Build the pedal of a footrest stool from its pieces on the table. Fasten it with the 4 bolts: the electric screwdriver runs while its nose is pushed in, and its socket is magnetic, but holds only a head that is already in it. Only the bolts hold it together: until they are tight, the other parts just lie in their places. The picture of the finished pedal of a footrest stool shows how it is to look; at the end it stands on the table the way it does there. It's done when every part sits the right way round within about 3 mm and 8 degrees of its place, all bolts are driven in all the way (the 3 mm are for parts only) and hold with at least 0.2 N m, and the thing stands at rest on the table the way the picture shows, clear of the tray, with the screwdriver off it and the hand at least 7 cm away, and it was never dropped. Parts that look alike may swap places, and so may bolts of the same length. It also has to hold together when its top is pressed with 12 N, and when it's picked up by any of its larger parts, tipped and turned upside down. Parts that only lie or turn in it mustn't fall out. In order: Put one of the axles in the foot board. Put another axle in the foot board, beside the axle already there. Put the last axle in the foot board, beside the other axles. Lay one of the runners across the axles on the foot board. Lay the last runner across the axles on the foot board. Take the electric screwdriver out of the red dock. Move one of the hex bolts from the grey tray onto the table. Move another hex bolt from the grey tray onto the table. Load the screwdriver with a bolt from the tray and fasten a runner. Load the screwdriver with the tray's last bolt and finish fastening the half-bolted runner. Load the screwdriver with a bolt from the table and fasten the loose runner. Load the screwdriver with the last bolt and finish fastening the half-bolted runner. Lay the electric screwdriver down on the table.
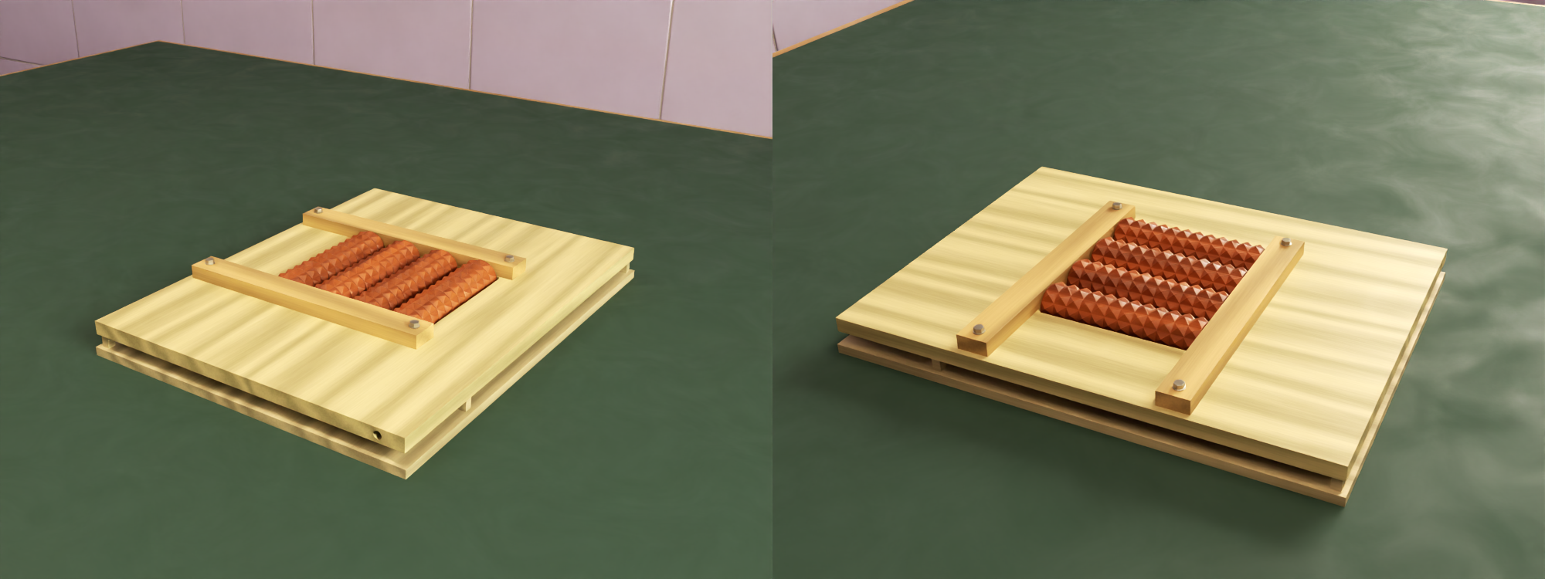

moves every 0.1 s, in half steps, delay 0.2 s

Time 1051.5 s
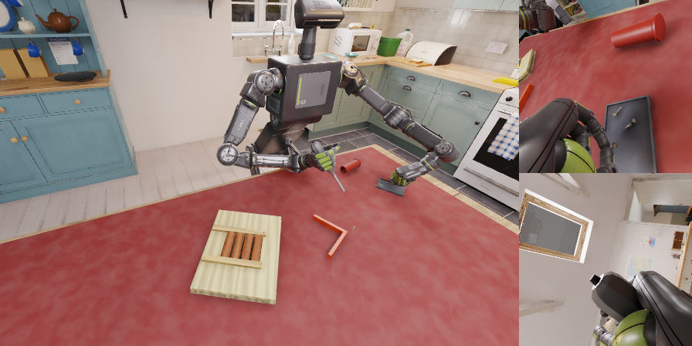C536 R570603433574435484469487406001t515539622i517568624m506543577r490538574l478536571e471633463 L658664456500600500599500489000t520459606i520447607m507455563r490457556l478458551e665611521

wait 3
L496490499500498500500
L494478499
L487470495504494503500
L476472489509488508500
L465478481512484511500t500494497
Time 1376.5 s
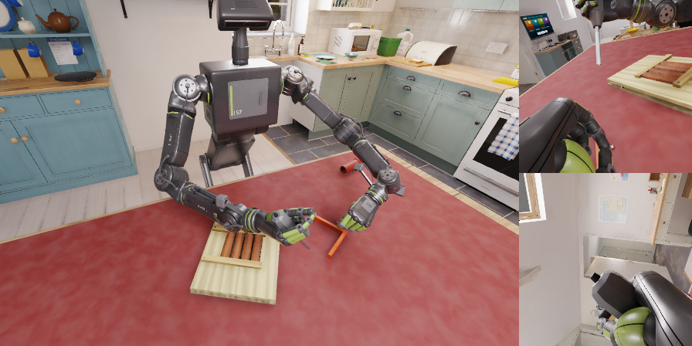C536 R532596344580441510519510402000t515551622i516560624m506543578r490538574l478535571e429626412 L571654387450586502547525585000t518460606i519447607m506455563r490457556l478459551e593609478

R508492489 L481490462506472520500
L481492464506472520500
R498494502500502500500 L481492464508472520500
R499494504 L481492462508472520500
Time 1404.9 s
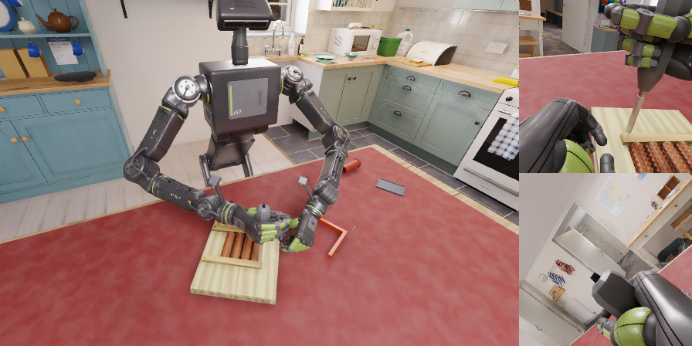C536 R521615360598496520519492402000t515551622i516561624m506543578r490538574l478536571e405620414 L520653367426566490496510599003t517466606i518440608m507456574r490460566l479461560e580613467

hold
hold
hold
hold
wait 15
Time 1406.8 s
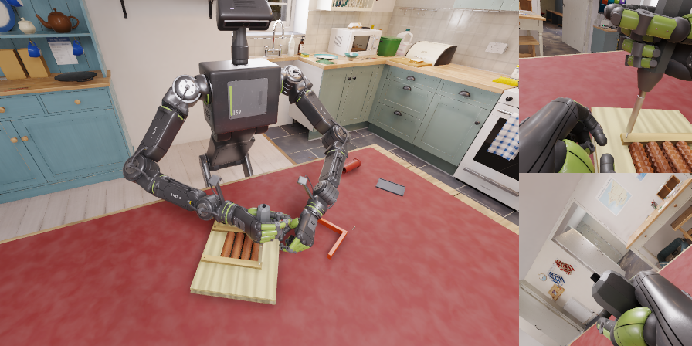C536 R521616360598496520519492402000t515551622i516561624m506543578r490538574l478536571e405620414 L520653367426566490496510599003t517466606i518440608m507456574r490460566l479461560e580613467

hold
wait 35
R500496502
R499492504
hold
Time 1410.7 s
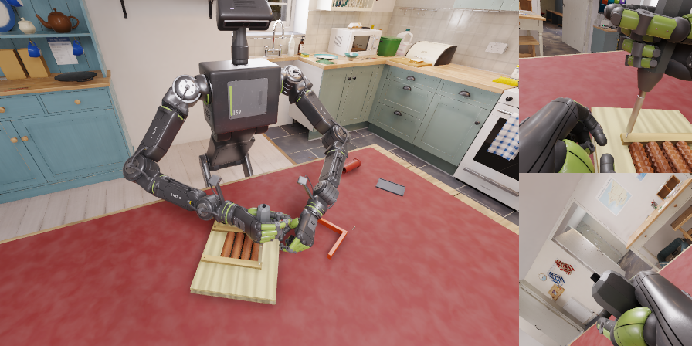C536 R521616360598496520519492402000t515551622i516561624m506543578r490538574l478536571e405620414 L520653367426566490496510599003t517466606i518440608m507456574r490460566l479461560e580613467

R499490504
R499494504
hold
hold
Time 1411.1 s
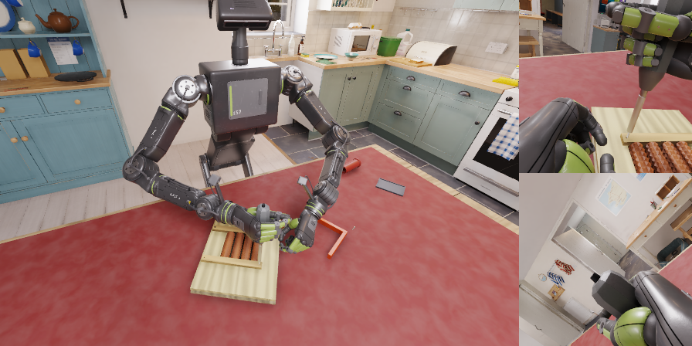C536 R520615360598496519519492402000t515551622i516561624m506543578r490538574l478536571e405620414 L520653367426566490496510599003t517466606i518440608m507456574r490460566l479461560e580613467

R501498504
R501500504
hold
R500500502
hold
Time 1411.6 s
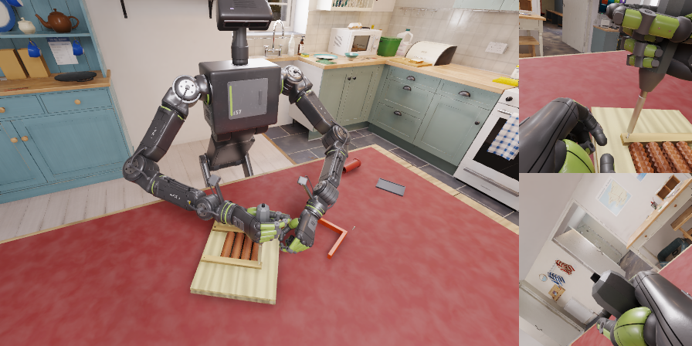C536 R520615360598496520519492402000t515551622i516561624m506543578r490538574l478536571e405620414 L520653367426566490496510599003t517466606i518440608m507456574r490460566l479461560e580613467

hold
hold
hold
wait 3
R500500502
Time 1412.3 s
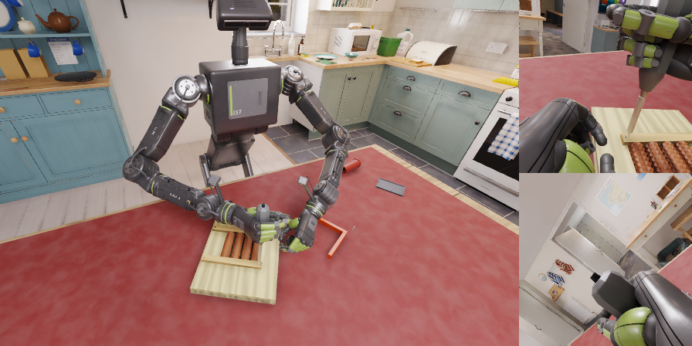C536 R520616360598496520519492402000t515551622i516561624m506543578r490538574l478536571e405620414 L520653367426566490496510599003t517466606i518440608m507456574r490460566l479461560e580613467

hold
hold
hold
hold
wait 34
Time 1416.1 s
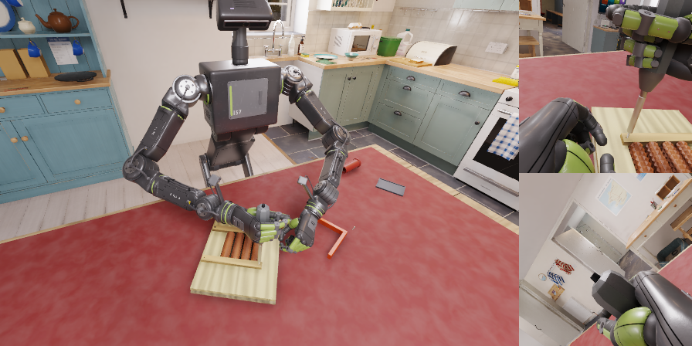C536 R520616360598496520519492402000t515551622i516561624m506543578r490538574l478536571e405620414 L520653367426566490496510599003t517466606i518440608m507456574r490460566l479461560e580613467

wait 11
R500496502
R500492502
R502492502
hold
Rt502514494i502488495
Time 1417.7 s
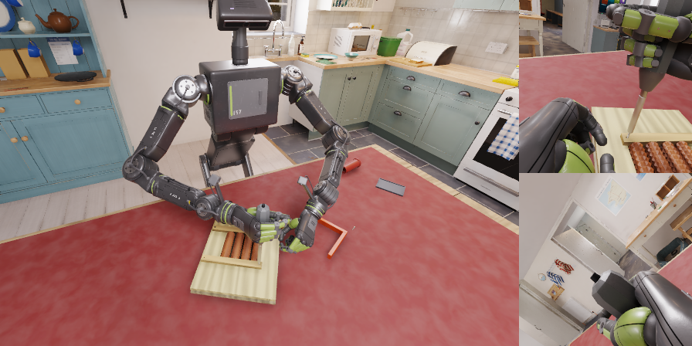C536 R520616360598496519519492402000t515551622i516561624m506543578r490538574l478536571e405620414 L520653367426566490496510599003t517466606i518440608m507456574r490460566l479461560e580613467

R501494504
R501496504
R499498504i501488496
hold
R500498502
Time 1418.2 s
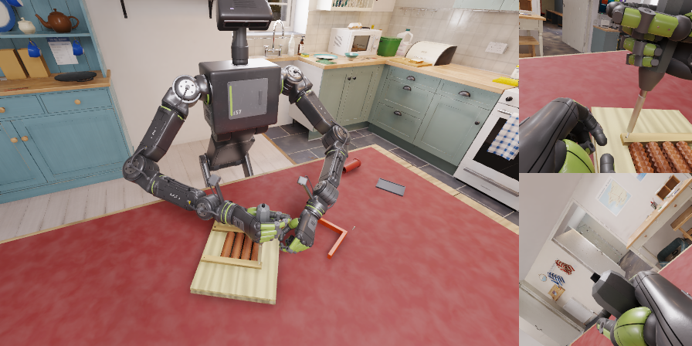C536 R520615360598496519519492402000t515551622i517560624m506543578r490538574l478536571e405620414 L520653367426566490496510599003t517466606i518440608m507456574r490460566l479461560e580613467

R502498500
R504498501
hold
R504498503
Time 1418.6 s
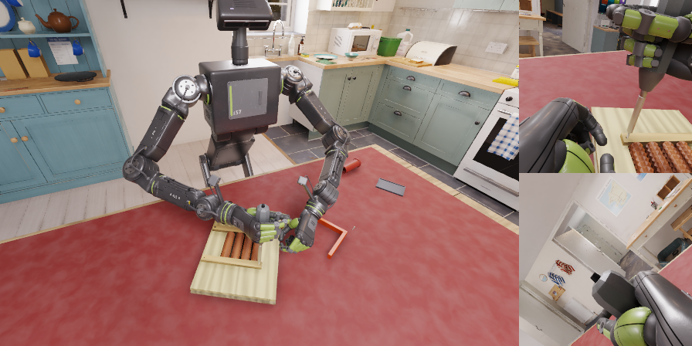C536 R520615359598496520519492402000t515551622i516560624m506543578r490538574l478536571e405620414 L520653367426566490496510599003t517466606i518440608m507456574r490460566l479461560e580613467

R503498505
R501498506
R499496506
R497496505
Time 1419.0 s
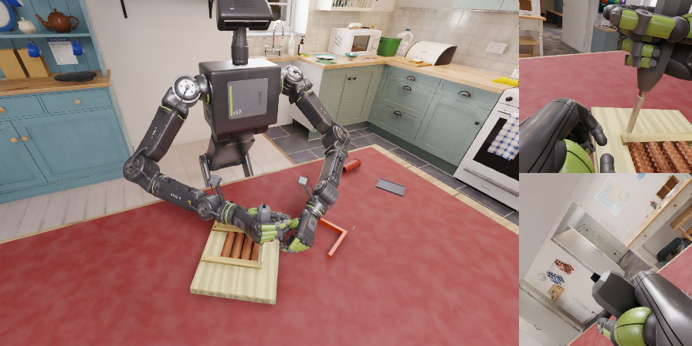C536 R521616359598496519519492402000t515551622i516560624m506543578r490538574l478536571e405620414 L520653367426566490496510599003t517466606i518440608m507456574r490460566l479461560e580613467

hold
R502498500
hold
hold
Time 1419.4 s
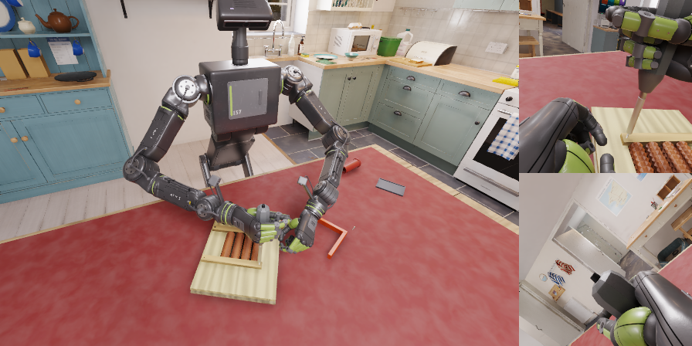C536 R520616360598496520519492402000t515551622i516560624m506543578r490538574l478536571e405620414 L520653367426566490496510599003t517466606i518440608m507456574r490460566l479461560e580613467

hold
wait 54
R502498502
R502500502
hold
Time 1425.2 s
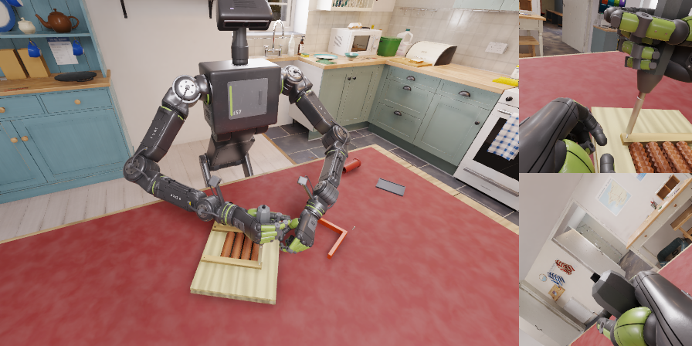C536 R521616359598496520519492402000t515551622i516560624m506543578r490538574l478536571e405620414 L520653367426566490496510599003t517466606i518440608m507456574r490460566l479461560e580613467

R499498504
R499500504
hold
R502498502
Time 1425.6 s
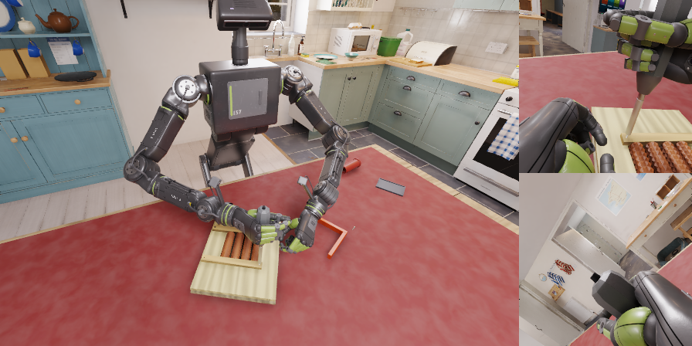C536 R521617359598496520519492402000t515551622i516560624m506543578r490538574l478536571e406620414 L520653367426566490496510599003t517466606i518440608m507456574r490460566l479461560e580613467

hold
hold
hold
hold
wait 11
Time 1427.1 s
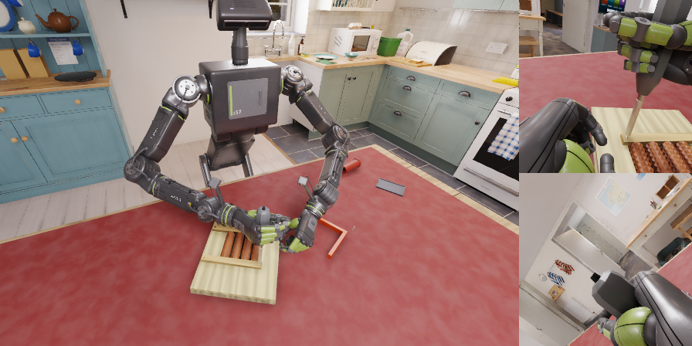C536 R521617359598496520519492402000t515551622i516560624m506543578r490538574l478536571e406620414 L520653367426566490496510599003t517466606i518440608m507456574r490460566l479461560e580613467

hold
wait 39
R501502504
R501506504
R501510504
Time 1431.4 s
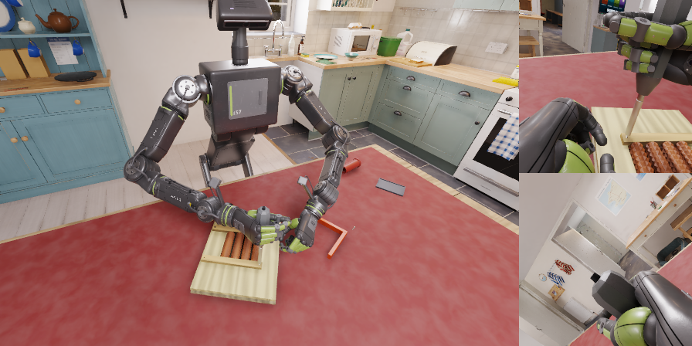C536 R521617359598496520519492402000t515551622i516560624m506543578r490538574l478536571e406620414 L520653367426566490496510599003t517466606i518440608m507456574r490460566l479461560e580613467

R502514502
R502516502
R502514500
R502514500
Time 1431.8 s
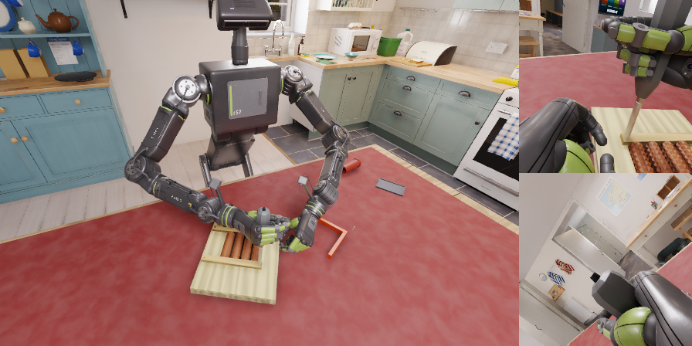C536 R521619360598496520519491402000t515551622i516560624m506543578r490538574l478536571e406621414 L520653368426566490496510599003t517466606i518440608m507456574r490460566l479461560e580613467

R502512502
R502512502
R502512502
R502514502
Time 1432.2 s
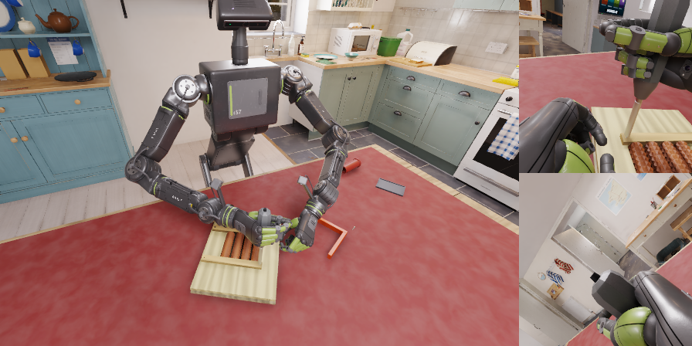C536 R521619360598497520519491402000t515551622i516561624m506543578r490538574l478536571e406621414 L520653368426566490496510599003t517466606i518440608m507456574r490460566l479461560e580613467

hold
hold
hold
hold
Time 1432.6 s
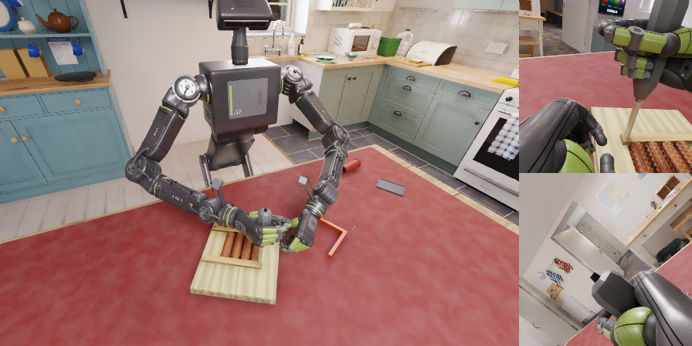C536 R522619360598498520519491402000t515551622i516561624m506543578r490538574l478536571e407621414 L520653368426566490496510599003t517466606i518440608m507456574r490460566l479461560e580613467

hold
hold
hold
R500514502
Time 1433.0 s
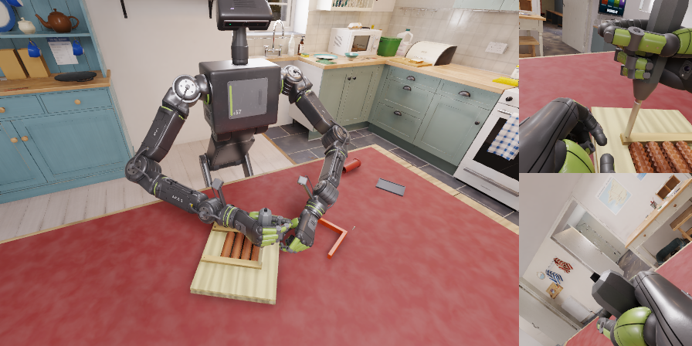C536 R522620360598498520519491402000t515551622i516561624m506543578r490538574l478536571e407621414 L520653368426566490496510599003t517466606i518440608m507456574r490460566l479461560e580613467

hold
hold
hold
hold
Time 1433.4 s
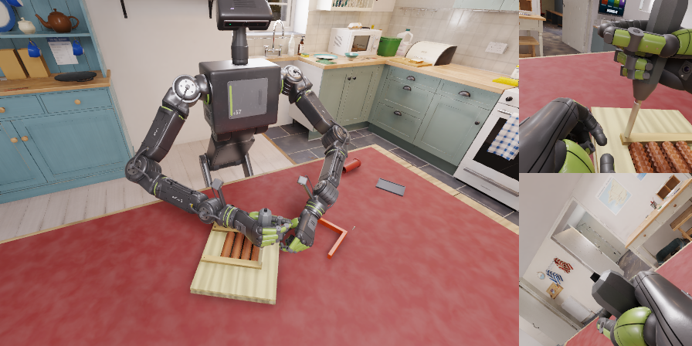C536 R522620360598498520519491402000t515551622i516561624m506543578r490538574l478536571e407621414 L520653368426566490496510599003t517466606i518440608m507456574r490460566l479461560e580613467

hold
hold
hold
hold
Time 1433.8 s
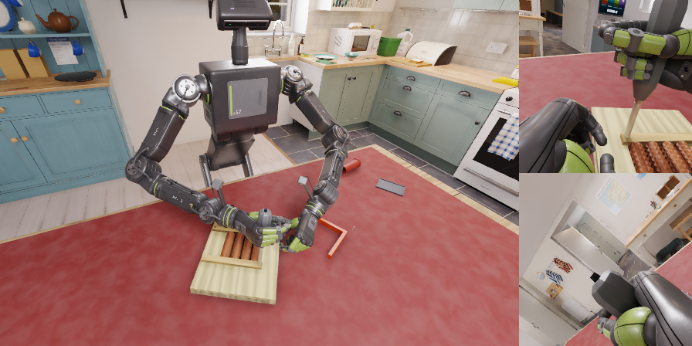C536 R522620360598498520519491402000t515551622i516561624m506543578r490538574l478536571e407621414 L520653368426566490496510599003t517466606i518440608m507456574r490460566l479461560e580613467

R500514502
hold
hold
hold
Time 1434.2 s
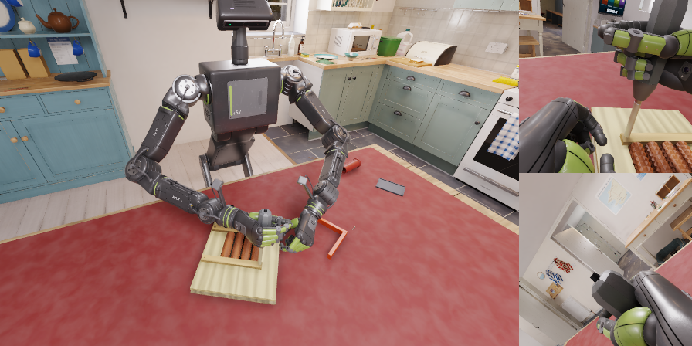C536 R522620360598498520519491402000t515551622i516561624m506543578r490538574l478536571e407621414 L520653368426566490496510599003t517466606i518440608m507456574r490460566l479461560e580613467

hold
hold
hold
R500514502
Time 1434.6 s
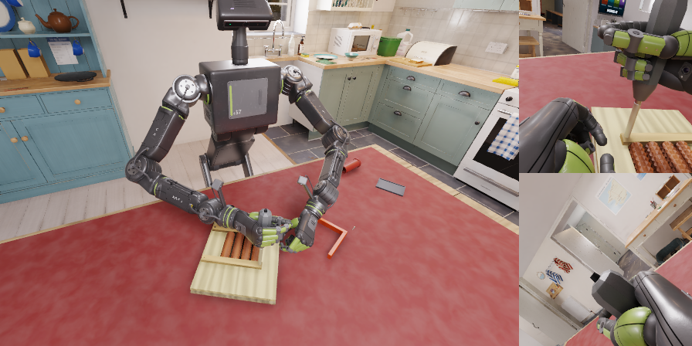C536 R522620360598498520519491402000t515551622i516561624m506543578r490538574l478536571e407621414 L520653368426566490496510599003t517466606i518440608m507456574r490460566l479461560e580613467

hold
hold
hold
hold
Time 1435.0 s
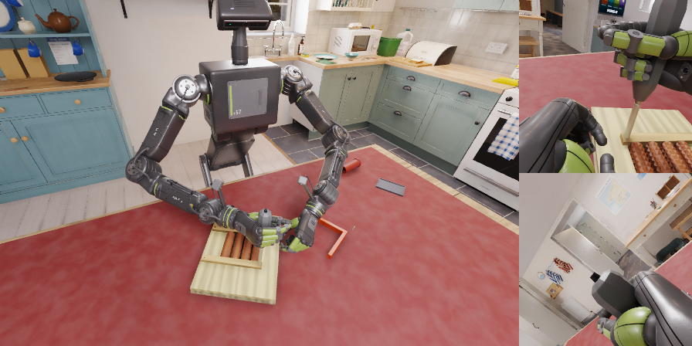C536 R522620360598498520519491402000t515551622i516561624m506543578r490538574l478536571e407621414 L520653368426566490496510599003t517466606i518440608m507456574r490460566l479461560e580613467

R500514502
hold
hold
hold
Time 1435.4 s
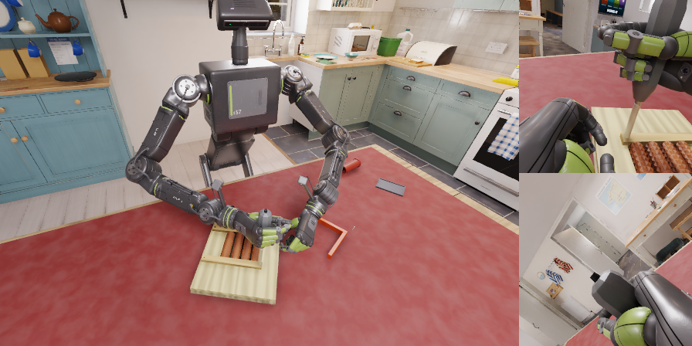C536 R522620360598498520519491402000t515551622i516561624m506543578r490538574l478536571e407621414 L520653368426566490496510599003t517466606i518440608m507456574r490460566l479461560e580613467

R500514502
hold
hold
R500514502
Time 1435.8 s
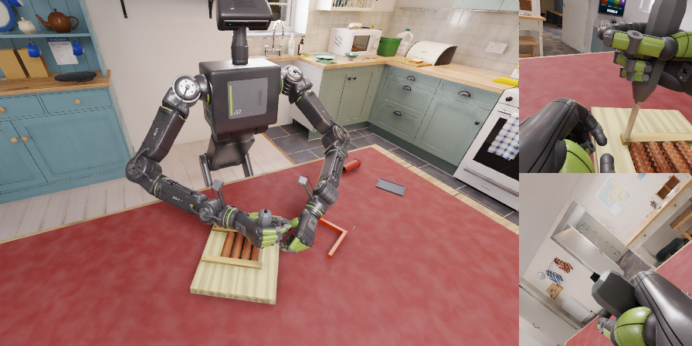C536 R522620360598498520519491402000t515551622i516561624m506543578r490538574l478536571e407621414 L520653368426566490496510599003t517466606i518440608m507456574r490460566l479461560e580613467

hold
hold
R500514502
hold
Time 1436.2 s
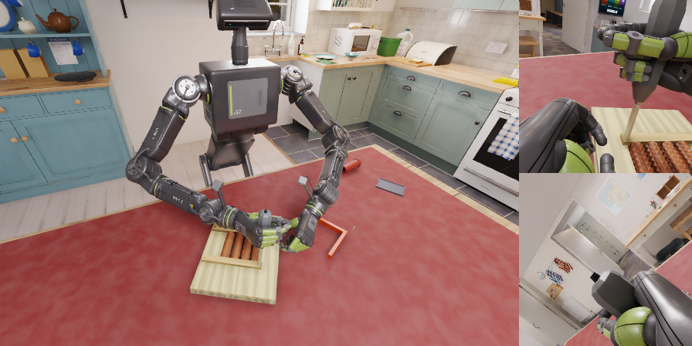C536 R522620360598498520519491402000t515551622i516561624m506543578r490538574l478536571e407621414 L520653368426566490496510599003t517466606i518440608m507456574r490460566l479461560e580613467

hold
R500516502
hold
hold
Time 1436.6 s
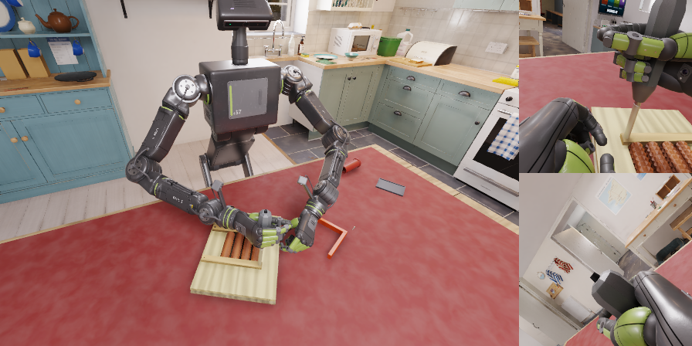C536 R522621360598498520519491402000t515551622i516561624m506543578r490538574l478536571e407621414 L520653368426566490496510599003t517466606i518440608m507456574r490460566l479461560e580613467

R500514502
hold
hold
hold
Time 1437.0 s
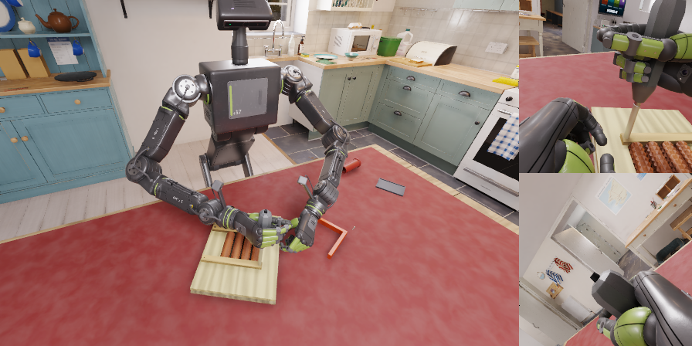C536 R522621360598498520519491402000t515551622i516561624m506543578r490538574l478536571e407621414 L520653368426566490496510599003t517466606i518440608m507456574r490460566l479461560e580613467

hold
R500514502
R500516502
hold
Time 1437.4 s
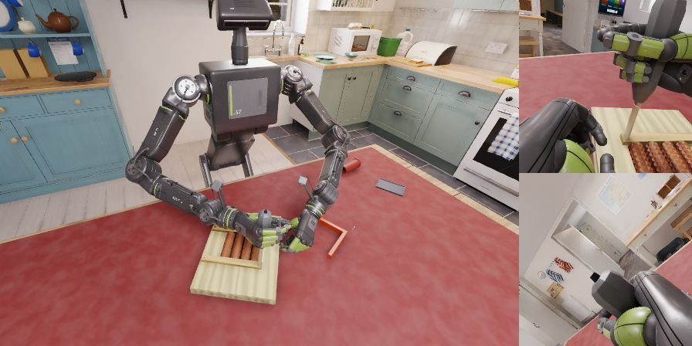C536 R522621360598498520520491402000t515551622i516561624m506543578r490538574l478536571e407621414 L520653368426566490496510599003t517466606i518440608m507456574r490460566l479461560e580613467

R500514502
hold
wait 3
Re496482487
hold
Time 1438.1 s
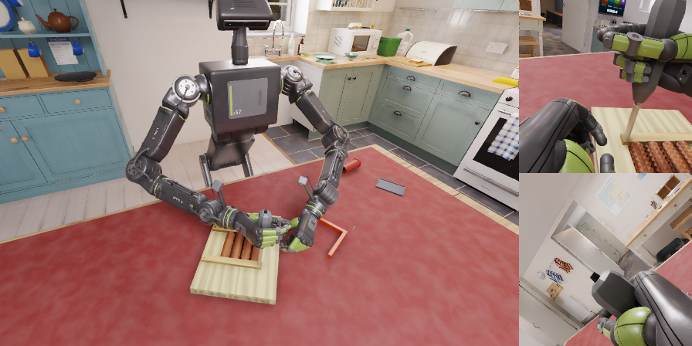C536 R522621360598498520519491402000t515551622i516561624m506543578r490538574l478536571e407621414 L520653368426566490496510599003t517466606i518440608m507456574r490460566l479461560e580613467

hold
hold
hold
hold
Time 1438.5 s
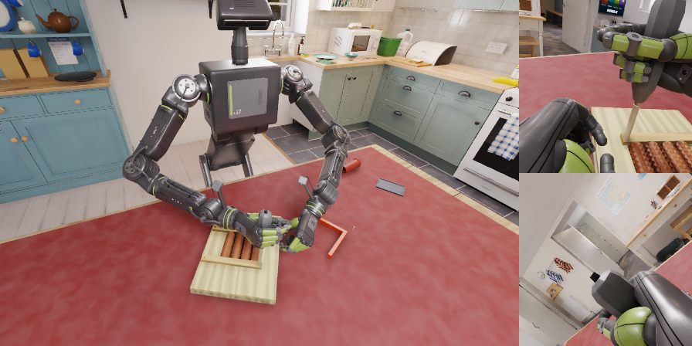C536 R522621360598498520519491402000t515551622i516561624m506543578r490538574l478536571e406618412 L520653368426566490496510599003t517466606i518440608m507456574r490460566l479461560e580613467

hold
hold
hold
hold
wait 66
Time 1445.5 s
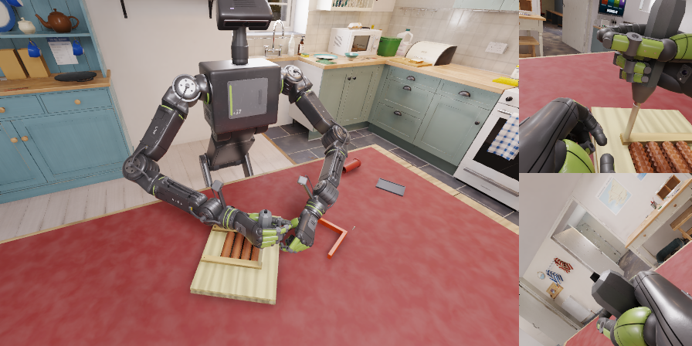C536 R522621360598498520519491402000t515551622i516561624m506543578r490538574l478536571e406618412 L520653368426566490496510599003t517466606i518440608m507456574r490460566l479461560e580613467

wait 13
R497508504
R497502504
R496496501
R496488501
R496478501
R497464504
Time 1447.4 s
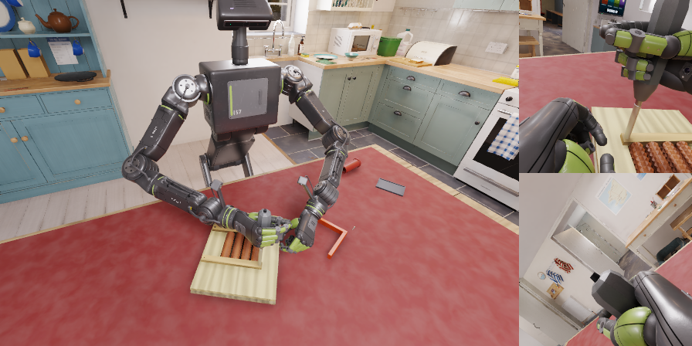C536 R521620360598497520519491402000t515551622i516561624m506543578r490538574l478536571e406618412 L520653367425566490496510599003t517466606i518440608m507456574r490460566l479461560e580613467

R499454506
R499460506
R499470504
R500478502
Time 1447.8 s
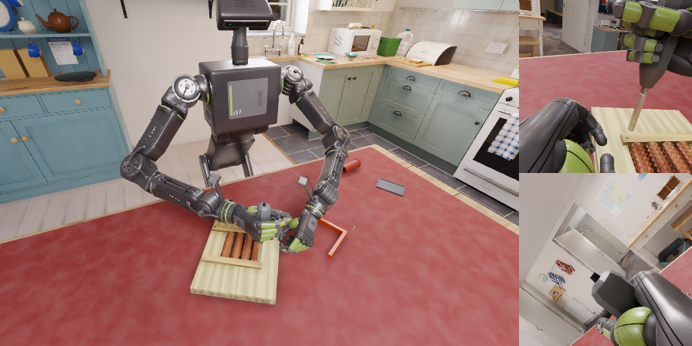C536 R521613360598496520519492402000t515551622i516561624m506543578r490538574l478536571e404618412 L520653367426566490496510599003t517466606i518440608m507456574r490460566l479461560e580613467

hold
hold
hold
hold
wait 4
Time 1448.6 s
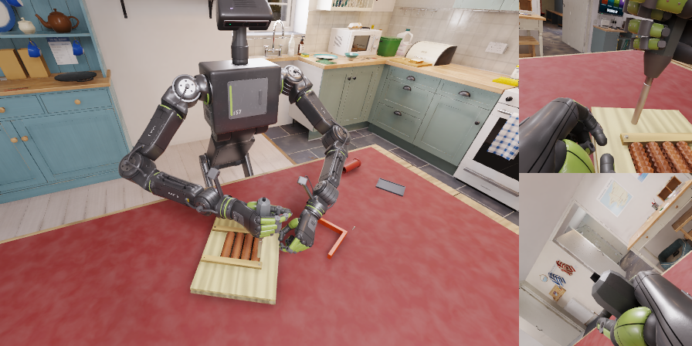C536 R520610360598496520519492402000t515551622i516561624m506543578r490538574l478536571e404617412 L520653367426566490496510599003t517466606i518440608m507456574r490460566l479461560e580613467

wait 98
L502498502
L511498504507496497500
L523498509516492493500
L533500511522490490500
L538502512527488489500
L542502512529486487500
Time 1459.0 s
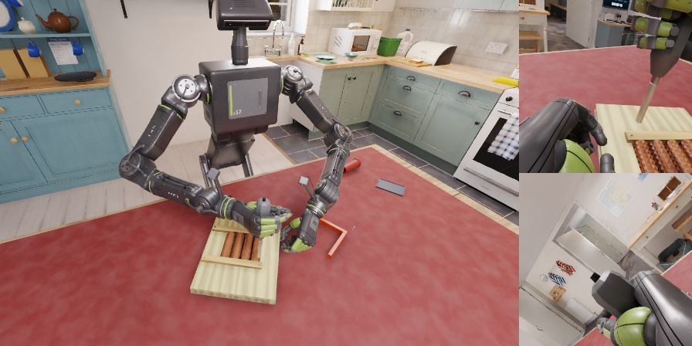C536 R520610360598496520519492402000t515551622i516561624m506543578r490538574l478536571e404617412 L522654368428568492493504600003t517466606i518440608m507456574r490460566l479461560e582610466

L544502513529486485500e513456484
L545502511531486486500
L543502511531486486500
L542504512529486485500
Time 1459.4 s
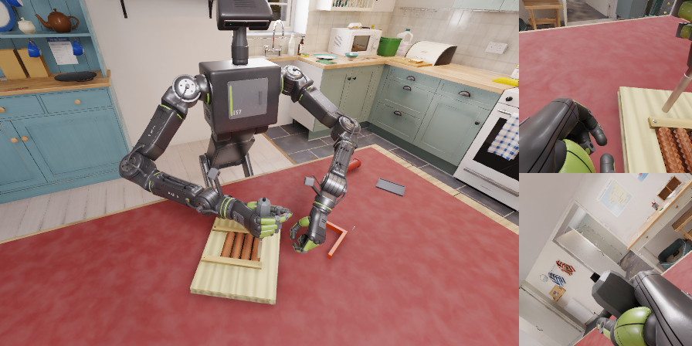C536 R520610360598496520519492402000t515551622i516561624m506543578r490538574l478536571e404617412 L531655370435576501483484597003t517466606i518440608m507456574r490460566l479461560e587601464

L546506513529486485500
L546504513531486486500
L546504513529486485500
L551502520522488484500
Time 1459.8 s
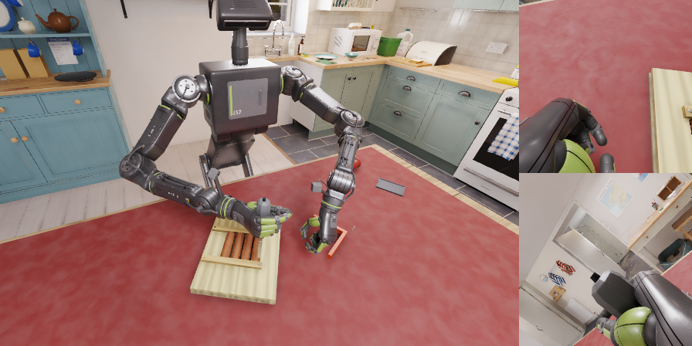C536 R520610360598496520519492402000t515551622i516561624m506543578r490538574l478536571e404617412 L542657373442581512469465588003t517466606i518440608m507456574r490460566l479461560e586594461

L560502528516488481500e512474502
L569500540507488475500
L576496550496488471500
R501494504 L581498555490490469500
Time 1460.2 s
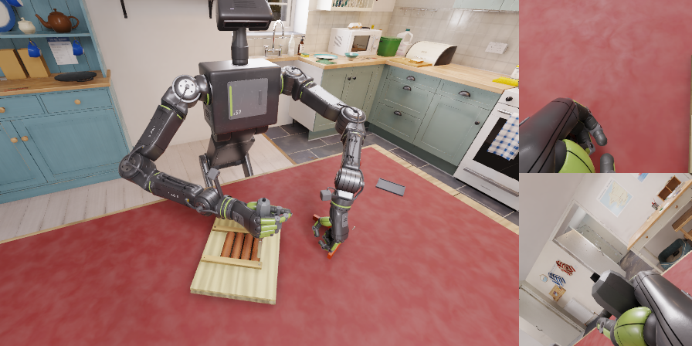C536 R520610359598496520519492402000t515551622i516561624m506543578r490538574l478536571e404617412 L553658377451584521456455577003t517466606i518440608m507456574r490460566l479461560e587589459

L583500555490490469500
L585502556488490467500
L582502557488492467500e538484554
L577504554490492469500
